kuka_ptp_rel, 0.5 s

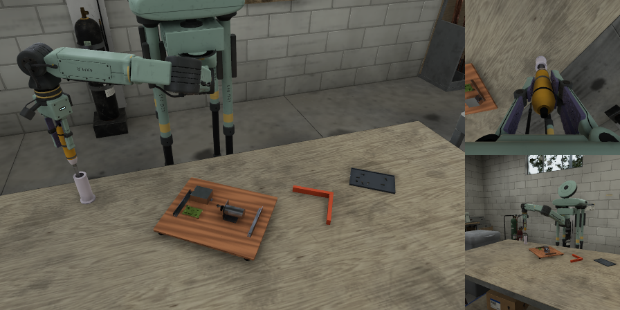R joints 11 114 81 95 64 95 -60, 446 -447 235, -2 -1 -100, -76 -65 2, 29. Torso joints 619. Base. Camera 1392 -207 779, -78 22 -58, 28 96 -1

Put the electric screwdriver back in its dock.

PTP_REL {A1 -0.90, A2 -2.95, A3 3.39, A4 4.59, A5 3.25, A6 -4.41, A7 -1.79}
GRIP(0.3)
